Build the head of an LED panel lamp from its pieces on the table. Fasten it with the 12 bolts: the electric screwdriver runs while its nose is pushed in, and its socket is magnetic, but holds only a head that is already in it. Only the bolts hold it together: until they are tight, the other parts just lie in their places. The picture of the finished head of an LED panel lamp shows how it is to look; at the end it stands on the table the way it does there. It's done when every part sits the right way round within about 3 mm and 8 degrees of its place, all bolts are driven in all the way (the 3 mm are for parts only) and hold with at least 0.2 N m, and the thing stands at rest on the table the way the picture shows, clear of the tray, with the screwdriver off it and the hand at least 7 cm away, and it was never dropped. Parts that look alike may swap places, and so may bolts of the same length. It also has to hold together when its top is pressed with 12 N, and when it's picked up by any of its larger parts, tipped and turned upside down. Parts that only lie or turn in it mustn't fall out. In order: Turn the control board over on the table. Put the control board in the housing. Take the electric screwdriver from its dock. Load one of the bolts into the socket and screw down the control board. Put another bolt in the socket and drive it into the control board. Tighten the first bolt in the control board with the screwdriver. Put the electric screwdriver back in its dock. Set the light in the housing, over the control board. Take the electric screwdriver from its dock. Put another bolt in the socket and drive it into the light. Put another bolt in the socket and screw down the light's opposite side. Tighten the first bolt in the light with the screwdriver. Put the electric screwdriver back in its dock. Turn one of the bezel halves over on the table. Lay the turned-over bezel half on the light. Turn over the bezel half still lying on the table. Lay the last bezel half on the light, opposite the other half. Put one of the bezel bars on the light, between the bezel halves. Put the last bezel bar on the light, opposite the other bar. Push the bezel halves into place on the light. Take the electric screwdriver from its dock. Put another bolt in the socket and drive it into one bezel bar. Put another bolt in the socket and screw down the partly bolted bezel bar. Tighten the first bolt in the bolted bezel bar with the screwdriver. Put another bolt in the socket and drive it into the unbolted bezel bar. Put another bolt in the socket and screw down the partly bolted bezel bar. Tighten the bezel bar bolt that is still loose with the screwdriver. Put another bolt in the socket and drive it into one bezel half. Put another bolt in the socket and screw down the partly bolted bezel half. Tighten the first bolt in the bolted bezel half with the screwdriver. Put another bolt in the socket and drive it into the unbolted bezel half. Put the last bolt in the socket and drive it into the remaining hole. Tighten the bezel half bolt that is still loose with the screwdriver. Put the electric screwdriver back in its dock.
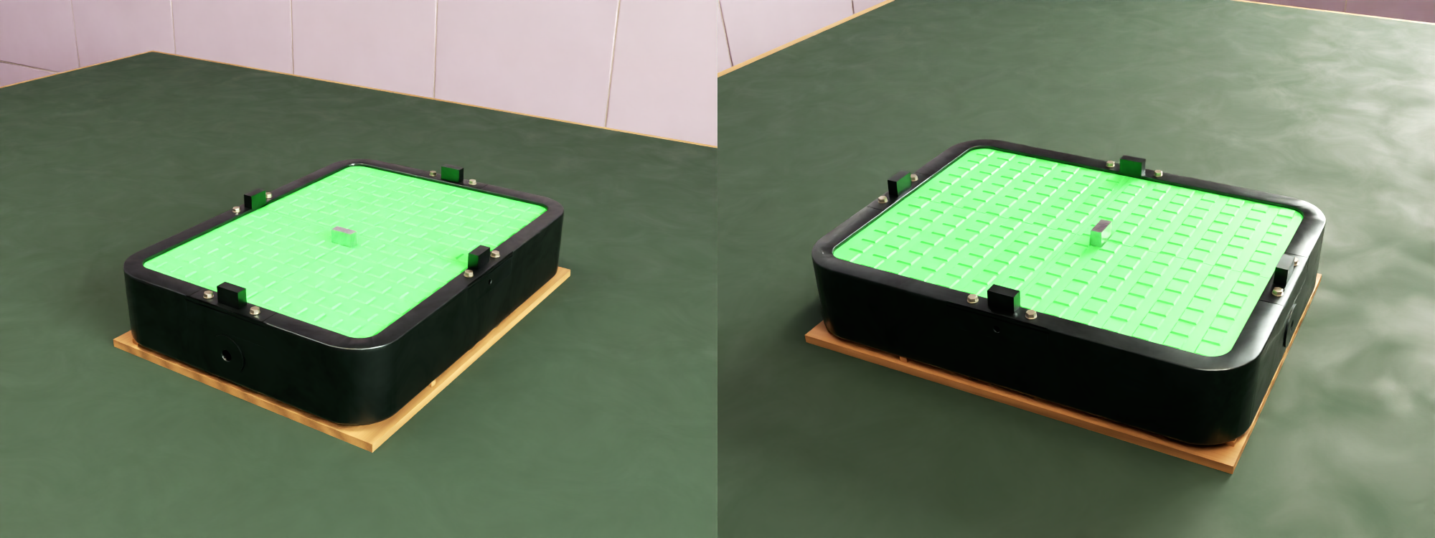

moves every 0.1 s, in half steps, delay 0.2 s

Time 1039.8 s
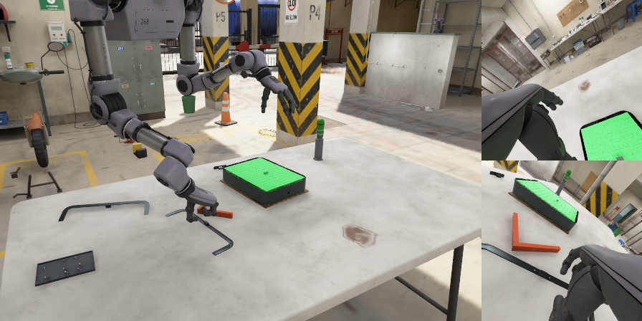C522 R462650495498600501586501551016t516526607i523571609m505543573r489540565l473538559e386564523 L527582585506600494423509563096t515513622i526394624m505394625r484394622l460398603e436562635

R478518482499514496500t501512496i499490497m500500497r500500497l500500498
R481514485499512496500i500494500m500500497r500500497l500500498
R484512488500508498500t498485505i500508506m500500505r500500505l500500504
R489510493500506500500t498483506i500509506
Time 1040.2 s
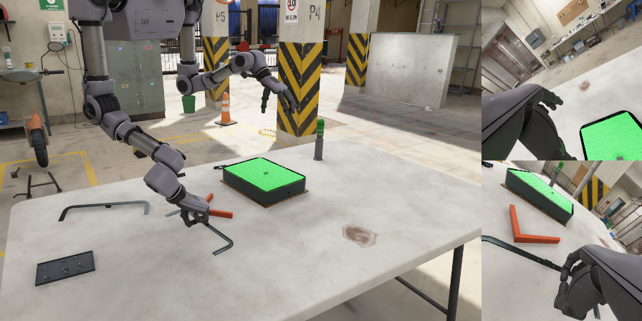C522 R457654492501600501591499541000t517544602i522556603m505544569r489540561l473538556e382563521 L527582585506600494423509563096t515513622i526394624m505394625r484394622l460398603e436562635

hold
Rr500500501
hold
hold
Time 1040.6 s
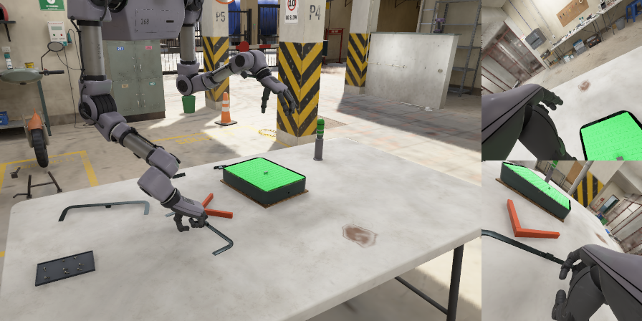C522 R455656491501600501592499538011t515528608i522564610m505543574r489540566l473538560e381563520 L527582585506600494423509563096t515513622i526394624m505394625r484394622l460398603e436562635

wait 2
B500503500
B501514500
B501529500
B502541500
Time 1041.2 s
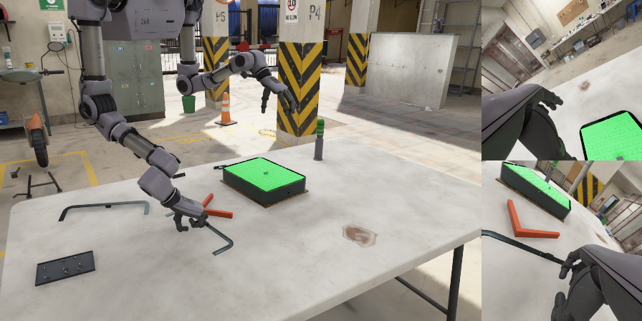C522 R455656492501600500592499538012t515528608i522565610m505544574r489540566l473538560e382563522 L527582586506600494423509563096t515513622i526394624m505394625r484394622l460398603e437562636

R504500507 B502542500
B502532500
L499500498 B501515500
hold
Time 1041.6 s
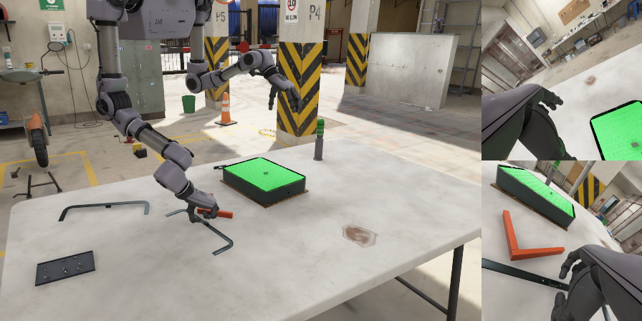C522 R465656507501600501592499538012t515528608i522565610m505544574r489540566l473538560e391563536 L537582601507600495423509563096t515513622i526394624m505394625r484394622l460398603e445562650

hold
hold
hold
hold
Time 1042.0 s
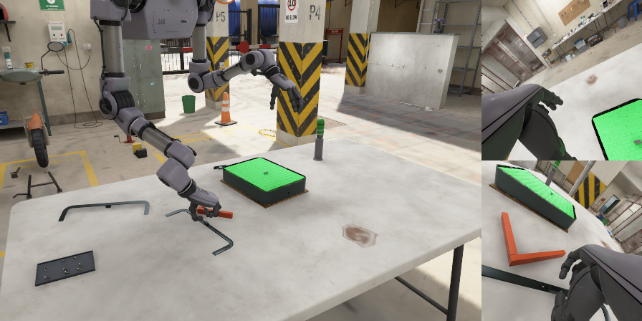C522 R465656506501600501592499538012t515528608i522565610m505544574r489540566l473538560e391563536 L536582601506600494423509563096t515513622i526394624m505394625r484394622l460398603e446562651

hold
hold
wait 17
R500504500
R500510500
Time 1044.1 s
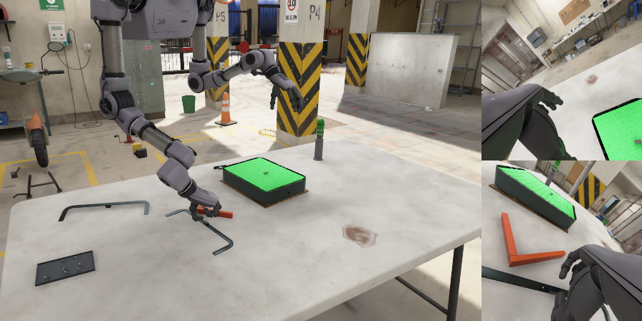C522 R465656507501600501592499538012t515528608i522565610m505544574r489540566l473538560e391563536 L537582601506600494423509563096t515513622i526394624m505394625r484394622l460398603e446562651

R500516498
R500522498
R500520500
R502516500
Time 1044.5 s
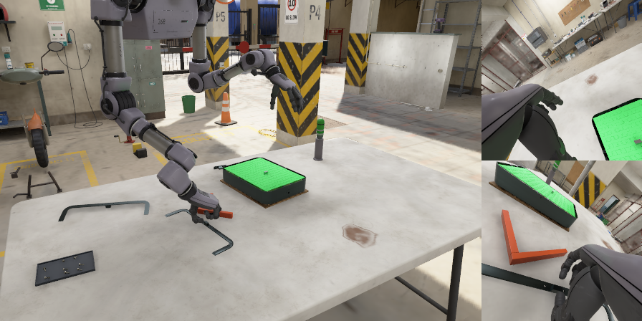C522 R465659506501600501592499538012t515528608i522565610m505544574r489540566l473538560e393563535 L537582601506600494423509563096t515513622i526394624m505394625r484394622l460398603e446562651

R500512502
R500508500
hold
hold
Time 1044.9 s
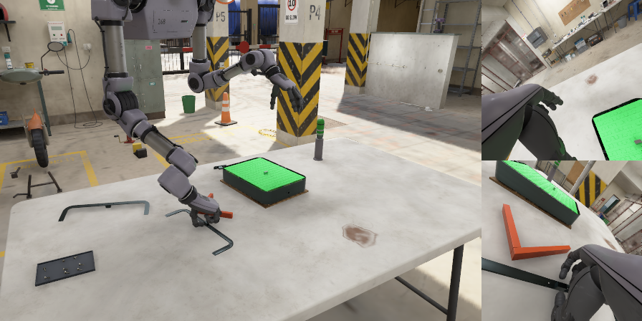C522 R465662506501600501592499538012t515528608i522565610m505544574r489540566l473538560e395564534 L537582601506600494423509563096t515513622i526394624m505394625r484394622l460398603e446562651

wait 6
R500502500
hold
hold
R500502500
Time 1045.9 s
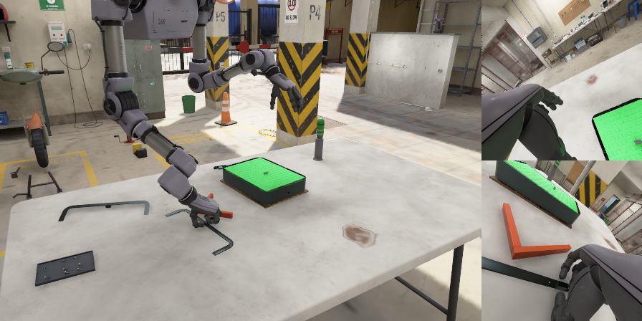C522 R465662506501600501592499538012t515528608i522565610m505544574r489540566l473538560e395564534 L537582601506600494423509563096t515513622i526394624m505394625r484394622l460398603e446562651

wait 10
R500502500
hold
R500502500
hold
Ri500501500
hold
hold
hold
Rt501500501
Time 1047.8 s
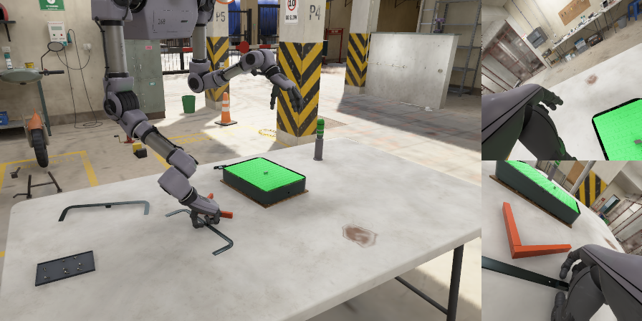C522 R465663506501600501592499538012t516528608i523565609m505544574r489540566l473538560e395564534 L537582601506600494423509563096t515513622i526394624m505394625r484394622l460398603e446562651

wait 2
R500500502t500502501i500498501
R500498502t500502499i500498499m500500499r500500499l500500499
R500496502t500504499i500496498m500500497r500500497l500500497
Rt500504498i500496498
Rt500503499m500500497r500500497l500500497
Rt500502500m500500497r500500497l500500498
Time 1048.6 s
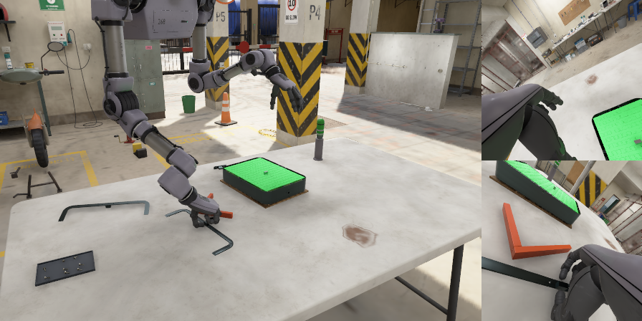C522 R465662507501600501592499538007t516531607i522562608m505544572r489540564l473538558e395564534 L537582601506600494423509563096t515513622i526394624m505394625r484394622l460398603e446562651

Rt500502500i500499500m500500497r500500497l500500498
Ri500498500m500500497r500500497l500500498
Rt500502500m500500497r500501497l500500498
Rt500502500i500498500m500500497l500501498
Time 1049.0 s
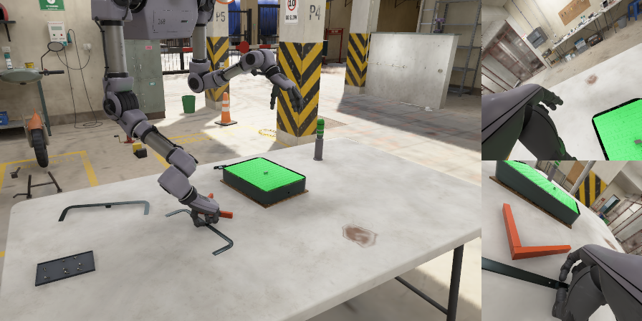C522 R465662507501600501592499538003t516534607i522560608m505544569r489540560l473538555e395564534 L537582601506600494423509563096t515513622i526394624m505394625r484394622l460398603e446562651

Rt500502500i500498500r500501499
Rt500502500i500498500m500501498r500501499l500501499
Rt500502500m500501499
Ri500499500
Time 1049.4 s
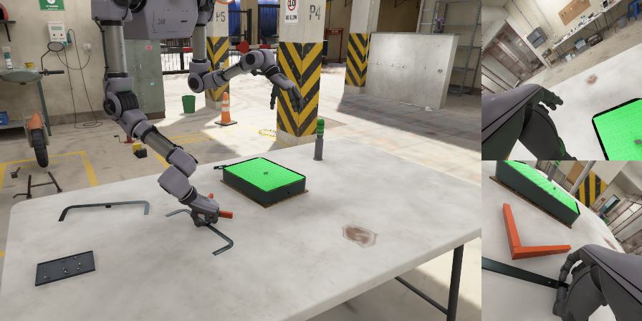C522 R465662506501600501592499538000t516536607i522557608m505544565r488542558l473539553e395564534 L537582601506600494423509563096t515513622i526394624m505394625r484394622l460398603e446562651

Rt500503499i500498500
hold
hold
Rt500503499i500498499
hold
hold
hold
hold
Ri500497499
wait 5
R500498498
R500496498
R500492500
R498488501
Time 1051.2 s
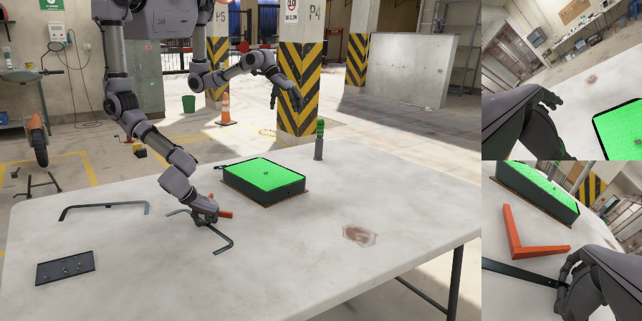C522 R465662506501600501592499538000t515537607i522556608m505545564r488542557l473539552e394564534 L537582601506600494423509563096t515513622i526394624m505394625r484394622l460398603e446562651

R498480500
R500476498t501503499
R500472498
R500470500
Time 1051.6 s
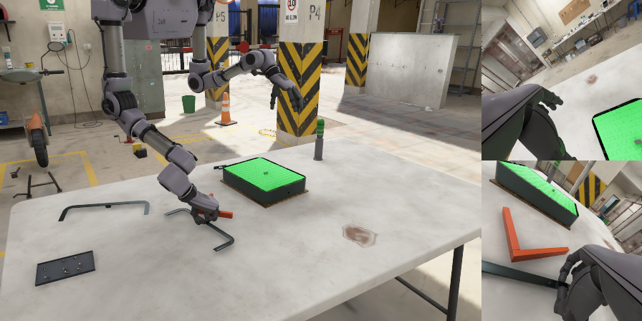C522 R465658506501600500592499538000t515537607i522556609m505545564r488542557l473539552e392563535 L537582601506600494423509563096t515513622i526394624m505394625r484394622l460398603e446562651

R500476502
R501482502
R502488500i500497498
hold
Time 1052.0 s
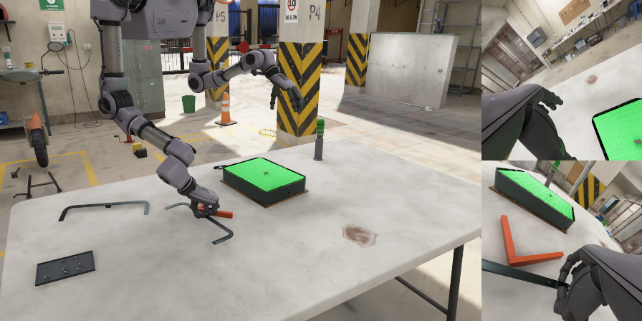C522 R465653506501600501592499538000t516537607i522556609m505545564r488542557l473539552e389563537 L537582601506600494423509563096t515513622i526394624m505394625r484394622l460398603e446562651

hold
hold
hold
hold
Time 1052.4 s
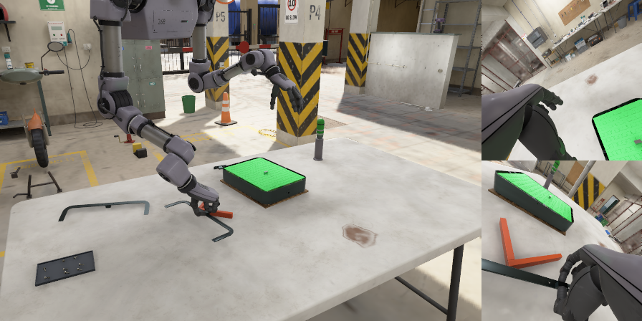C522 R465652506501600501592499538000t516537607i522556608m505545564r488542557l473539552e389563537 L537582601506600494423509563096t515513622i526394624m505394625r484394622l460398603e446562651

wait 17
Ri500496498
R502498499
R505490497500502500500
R512476495
R521458491503504503500t501503499
R530442485505506503500
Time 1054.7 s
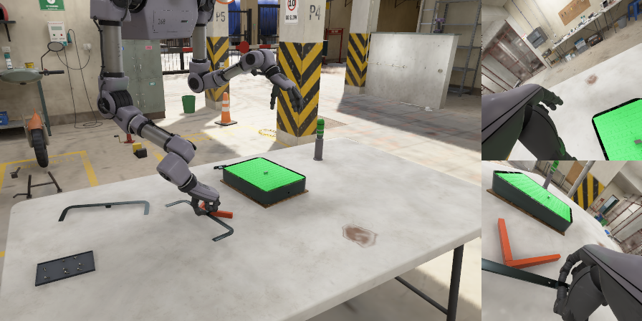C522 R466649506501600501593499537000t516537608i522555608m505545564r488542557l473539552e389563537 L537582601506600494423509563096t515513622i526394624m505394625r484394622l460398603e446562651

R538428478505506503500
R532434479503506505500
R519464488
hold
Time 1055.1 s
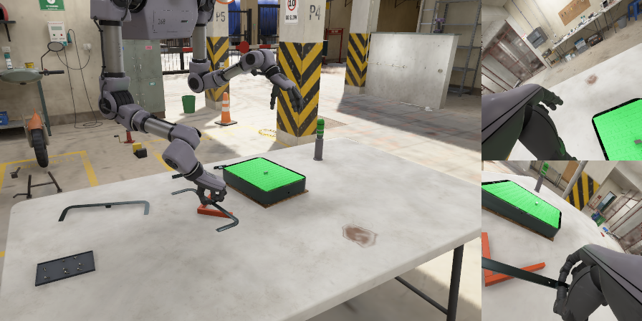C522 R473636502499600504594500533000t516537608i522555608m505545564r488542557l473539552e391563536 L537582601506600494423509563096t515513622i526394624m505394625r484394622l460398603e446562651

L500502502
hold
R500498500
hold
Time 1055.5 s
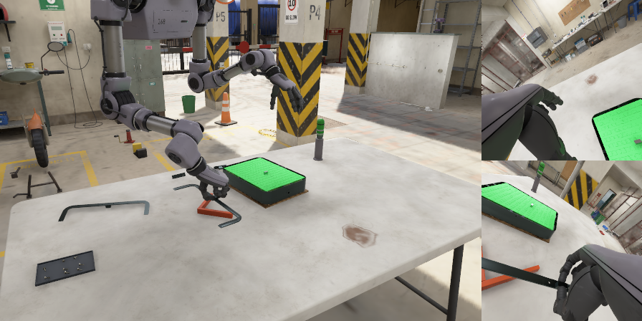C522 R473635502498600504594501533000t516537608i522555608m505545564r488542557l473539552e392563536 L537582601506600494423509563096t515513622i526394624m505394625r484394622l460398603e446562651

hold
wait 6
B500503500
B501510500
B502520500
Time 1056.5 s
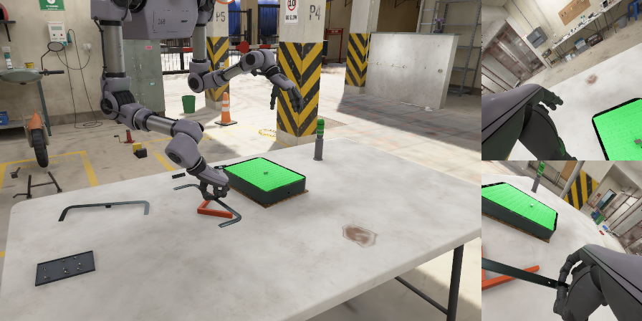C522 R473635502498600504594501533000t516537608i522555608m505545564r488542557l473539552e392563536 L537582601506600494423509563096t515513622i526394624m505394625r484394622l460398603e446562651

B502529500
B502538500
B503546500
L501498502 B504552500
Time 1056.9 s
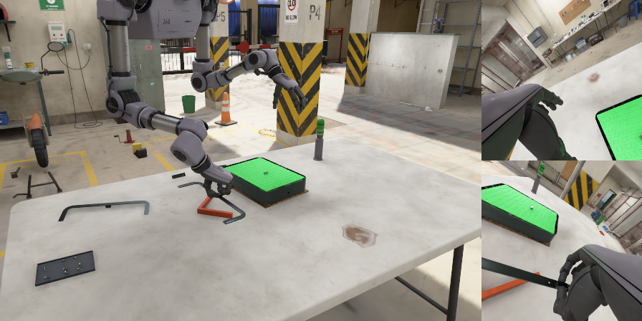C522 R478635509498600504594501533000t516537608i522555608m505545564r488542557l473539552e398563546 L542582609507600494423509563096t515513622i526394624m505394625r484394622l460398603e452562661

Rt501503500 B504557500
B505563500
B505566500
Rt501504499 B505570500
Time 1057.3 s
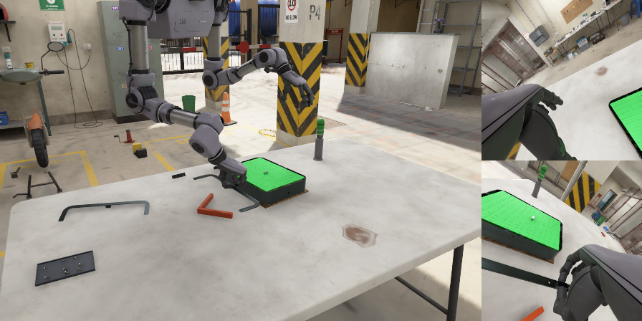C522 R491635528498600504594501533000t516537608i522555608m505545564r488542557l473539552e411563566 L554582628506600494423509563096t515513622i526394624m505394625r484394622l460398603e465562681

B505570500
B505571500
B505569500
R497500495500500500500 B505569500
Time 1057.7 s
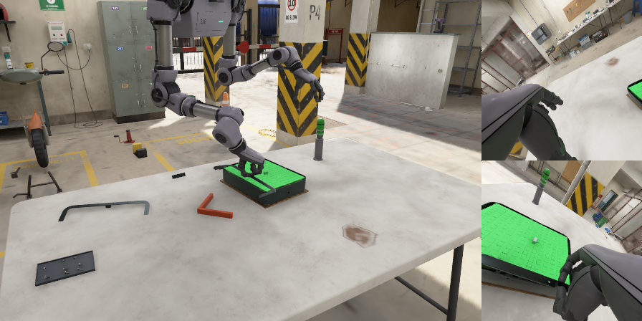C522 R507635554498600504594501533000t516537609i522555609m505545564r488542557l473539552e427563591 L571582654507600494423509563096t515513622i526394624m505394625r484394622l460398603e482562706

B505565501
R499500498 B504562501
Rt500504498 B504555500
B504549500
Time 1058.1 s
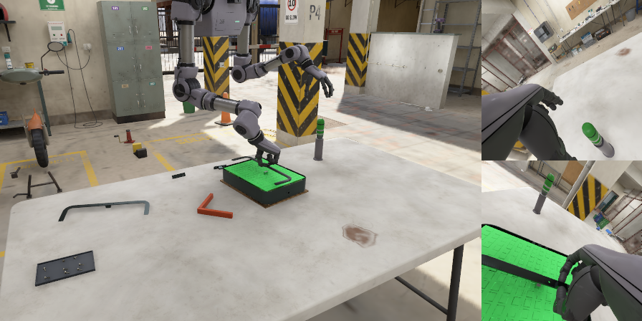C522 R523635578498600504594500533000t516537609i522555609m505545564r488542557l473539552e443563615 L587582678507600494423509563096t515513622i526394624m505394625r484394622l460398603e497562730

B503543500
B502535500
B502526500
B502518500
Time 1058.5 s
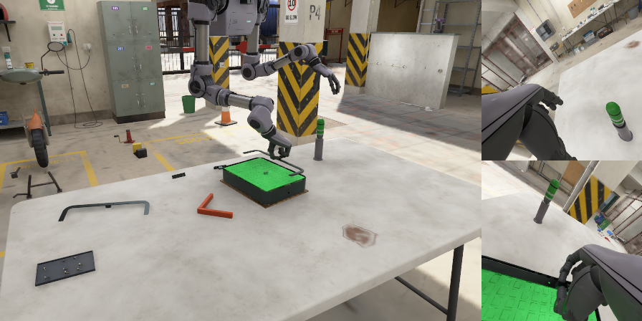C522 R535635595498600504594500533000t515537608i522555609m505545564r488542557l473539552e453563630 L598582695507600494423509563096t515513622i526394624m505394625r484394622l460398603e507562746

B501508500
hold
hold
hold
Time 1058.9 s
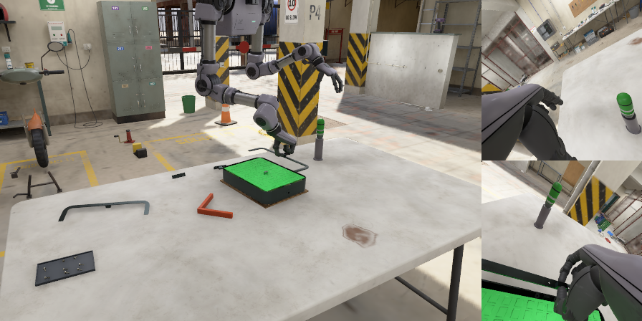C522 R538635601498600504594500533000t515537608i522555609m505545564r488542557l473539552e456563634 L601582700506600494423509563096t515513622i526394624m505394625r484394622l460398603e510562750

hold
hold
hold
hold
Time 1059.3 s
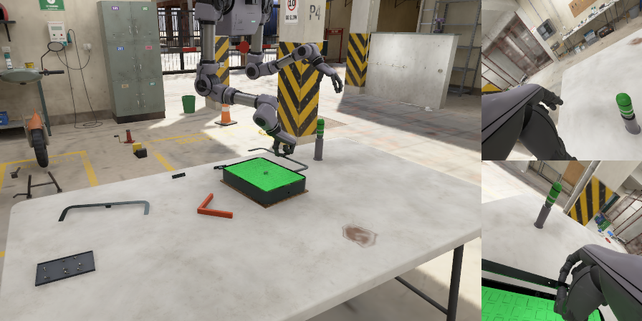C522 R538635600498600504594500533000t515537608i522555609m505545564r488542557l473539552e456563634 L601582700506600494423509563096t515513622i526394624m505394625r484394622l460398603e510562749

hold
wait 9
Rt502504498
hold
hold
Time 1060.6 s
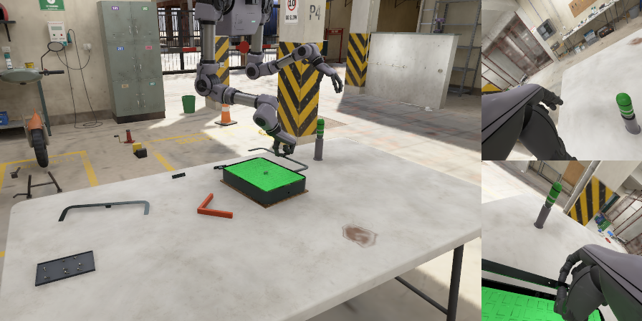C522 R538635600498600504594500533000t515537608i522555609m505545564r488542557l473539552e456563634 L601582700506600494423509563096t515513622i526394624m505394625r484394622l460398603e510562749

Rt501503499
hold
R500504500
R500510500
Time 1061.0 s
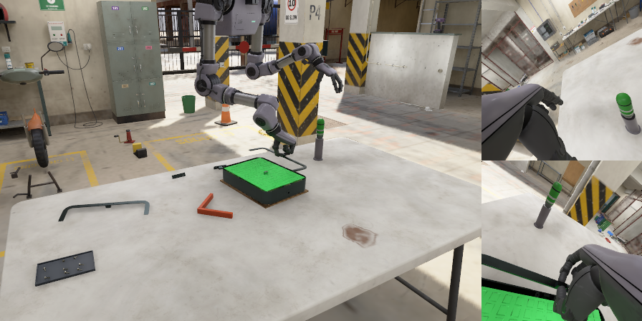C522 R538635600498600504594500533000t516537608i522555609m505545564r488542557l473539552e456563634 L601582700506600494423509563096t515513622i526394624m505394625r484394622l460398603e510562749

R500518498t500504498
R500526498
R499526498
R498522500
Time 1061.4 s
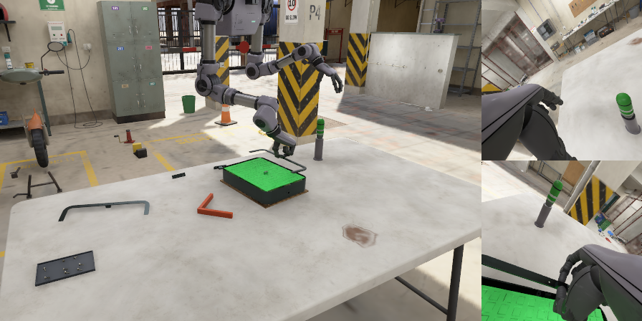C522 R538638600498600504594500533000t516537608i522555609m505545564r488542557l473539552e457563634 L601582700506600494423509563096t515513622i526394624m505394625r484394622l460398603e510562749

R498514501
hold
hold
hold
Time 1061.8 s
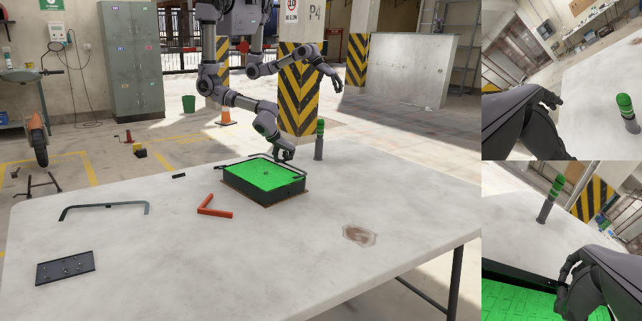C522 R538642600498600504594500533000t516537608i522555609m505545564r488542557l473539552e458564633 L601582700506600494423509563096t515513622i526394624m505394625r484394622l460398603e510562749

hold
hold
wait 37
Rt502504498
hold
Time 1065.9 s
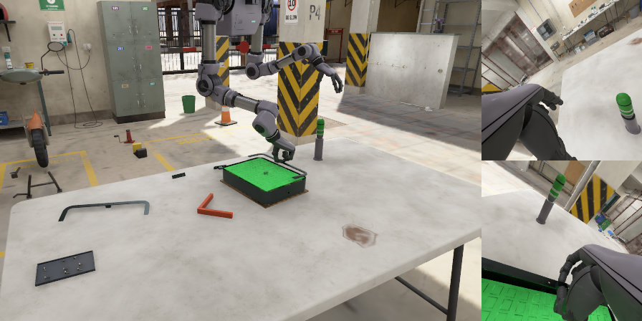C522 R538642600498600504594500533000t516537608i522555609m505545564r488542557l473539552e458564633 L601582700506600494423509563096t515513622i526394624m505394625r484394622l460398603e510562749

hold
hold
Rt500504498
hold
